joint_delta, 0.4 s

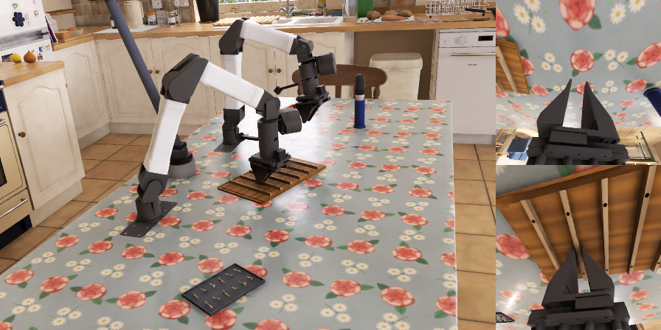R joints 41 23 101 57 90 64, 291 -46 780, 0 0 -100, 39 92 0, 15. L joints -3 3 107 61 86 -23, 342 323 855, 16 -6 -98, 35 94 0, 24. Camera 767 -1321 1389, -34 86 -38, 94 34 -7

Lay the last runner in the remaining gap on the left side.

R501499496511500496500 L500500500500500500499
